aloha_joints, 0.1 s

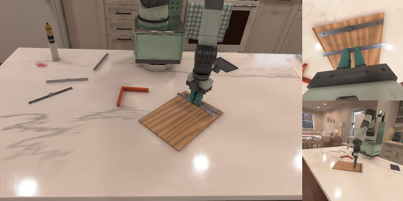R joints -36 54 -17 109 38 23 37, 414 145 55, 0 0 -100, 73 68 0, 17. Camera 1155 -93 649, -78 5 -62, 3 100 4
[-0.631, 0.940, -0.296, 1.908, 0.664, 0.396, 0.645, 0.18]

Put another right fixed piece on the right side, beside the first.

[-0.615, 0.946, -0.293, 1.902, 0.663, 0.393, 0.636, 0.11]
